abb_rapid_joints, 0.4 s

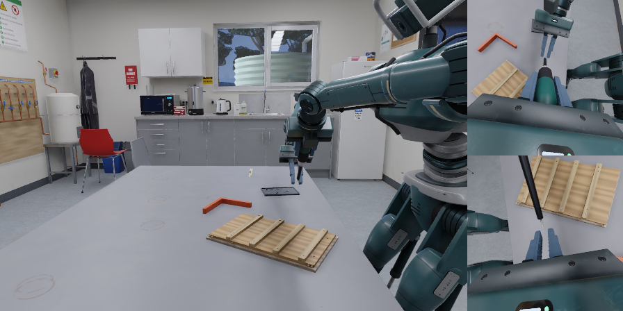R joints 81 44 -105 113 -90 39 -26, 388 -39 129, 1 60 -80, 100 -1 1, 13. L joints 93 61 -99 119 -61 47 -47, 390 101 253, -1 -71 -71, -100 1 0, 30. Torso joints 417. Base. Camera 529 948 404, 7 -98 -19, -100 -7 -1
T_ROB_R: MoveAbsJ [80.5,44.0,-105.1,113.4,-89.6,38.8,-26.2], vmax, fine, tool0;
T_ROB_R: g_MoveTo 13.0;
T_ROB_L: MoveAbsJ [92.7,60.8,-99.4,118.9,-61.1,47.5,-46.6], vmax, fine, tool0;
T_ROB_L: g_MoveTo 30.4;
Set_torso [416.8];
Set_base [0.0,0.0,0.0];

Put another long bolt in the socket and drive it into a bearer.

T_ROB_R: MoveAbsJ [80.2,46.8,-105.0,114.2,-88.4,39.0,-28.3], vmax, fine, tool0;
T_ROB_R: g_MoveTo 9.0;
T_ROB_L: MoveAbsJ [95.6,58.6,-100.7,119.2,-64.8,49.8,-41.1], vmax, fine, tool0;
T_ROB_L: g_MoveTo 0.0;
